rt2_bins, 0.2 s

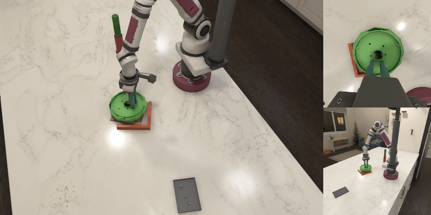R 300 76 56, 0 0 -100, -56 -83 0, 17. Camera 464 763 943, -23 -56 -80, -92 39 -1

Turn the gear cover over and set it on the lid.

0 127 130 127 128 128 126 255
